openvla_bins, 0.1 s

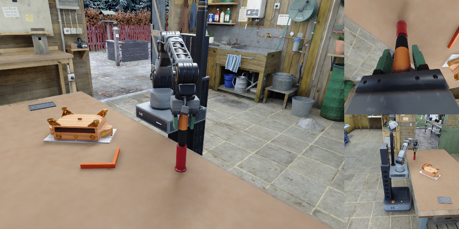R 41 37 834, -4 92 38, -99 2 -15, 48. Base. Camera 549, 3 -92 -39

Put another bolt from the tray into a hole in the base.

128 125 127 128 128 128 130 128 128 128
